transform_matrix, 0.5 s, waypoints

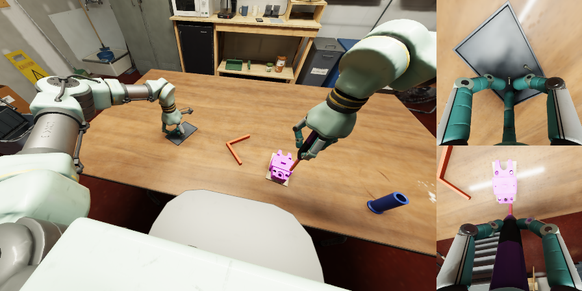R 402 -173 227, 0 1 -100, -70 -72 -1, 25, tips 0 -19 145, 19 11 145, -17 9 145. L 568 341 10, 0 0 -100, -45 -89 0, 15, tips 0 16 133, 13 -8 133, -14 -8 133. Base. Camera 101 17 557, 61 14 -78, 22 -98 0
right matrix: 0.716 -0.698 -0.002 0.402 -0.698 -0.716 0.011 -0.173 -0.009 -0.006 -1.000 0.227; gripper: 0.025; thumb: 0.000 -0.019 0.145; index: 0.019 0.011 0.145; middle: -0.017 0.009 0.145
left matrix: 0.894 -0.448 0.003 0.568 -0.448 -0.894 0.004 0.341 0.001 -0.005 -1.000 0.010; gripper: 0.015; thumb: 0.000 0.016 0.133; index: 0.013 -0.008 0.133; middle: -0.014 -0.008 0.133
base: 0.000 0.000 0.000

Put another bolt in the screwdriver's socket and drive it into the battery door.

right matrix: 0.716 -0.699 -0.004 0.401 -0.698 -0.715 0.018 -0.174 -0.015 -0.010 -1.000 0.228; gripper: 0.011; thumb: 0.002 0.005 0.132; index: -0.016 -0.009 0.117; middle: 0.014 -0.006 0.123
left matrix: 0.894 -0.448 0.003 0.568 -0.448 -0.894 0.004 0.340 0.001 -0.005 -1.000 0.003; index: 0.014 -0.008 0.132; middle: -0.014 -0.008 0.132
base: 0.000 -0.001 0.000
